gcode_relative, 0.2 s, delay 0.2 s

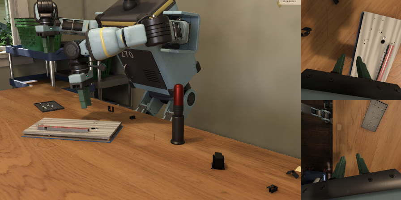R 401 -300 234, 0 1 -100, 94 34 0, 30. L 519 170 76, -6 12 -99, 85 53 1, 32. Base. Camera 1190 1173 409, -69 -68 -26, -70 71 0

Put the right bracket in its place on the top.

T2 G91 G1 X-42.0 Y-9.0 Z-1.7 A1.6 B1.0 C-0.5 S29.5
